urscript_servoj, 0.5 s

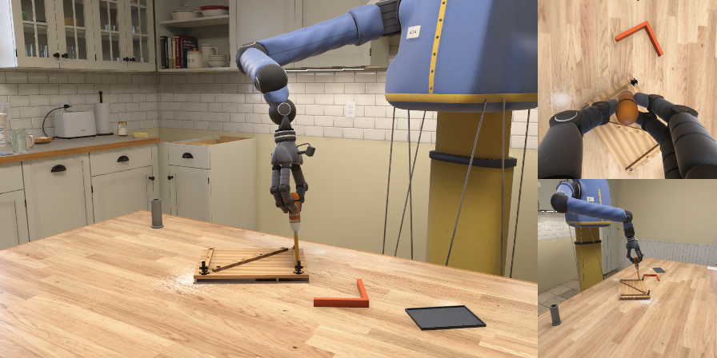R joints 73 23 -94 93 -65 -13 132, 744 67 198, 4 25 -97, 92 37 14, 18, tips 0 -25 175, 15 18 176, -15 13 176. Torso joints 936. Base. Camera 1497 1141 523, -52 -83 -19, -85 53 0
servoj([1.2728, 0.3936, -1.6336, 1.6208, -1.1419, -0.2294, 2.3113])
rq_move(225)
set_thumb([0.000, -0.025, 0.175])
set_index([0.015, 0.018, 0.176])
set_middle([-0.015, 0.013, 0.176])
set_torso([0.936])
set_base([0.000, 0.000, 0.0000])

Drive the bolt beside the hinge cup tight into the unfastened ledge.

servoj([1.2944, 0.3301, -1.6462, 1.5645, -1.2097, -0.2134, 2.3460])
rq_move(250)
set_thumb([0.000, -0.006, 0.168])
set_index([0.015, -0.006, 0.165])
set_middle([-0.015, 0.006, 0.173])
set_base([0.000, 0.000, 0.0002])
